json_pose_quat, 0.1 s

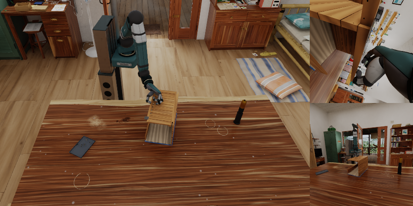R 332 -478 211, -10 -89 -45, 98 -16 9, 17, tips 17 24 107, 17 70 108, 6 44 74. Base. Camera 490 -1580 1282, -10 72 -69, 99 14 1
{"arm": {"position": [0.332, -0.478, 0.211], "rotation": [0.369, 0.662, 0.534, -0.374], "gripper": 0.017, "thumb": [0.017, 0.024, 0.107], "index": [0.017, 0.070, 0.108], "middle": [0.006, 0.044, 0.074]}, "base": [0.000, 0.000, 0.000]}

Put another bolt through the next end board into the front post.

{"arm": {"position": [0.332, -0.478, 0.225], "rotation": [0.366, 0.664, 0.536, -0.373], "gripper": 0.018}}
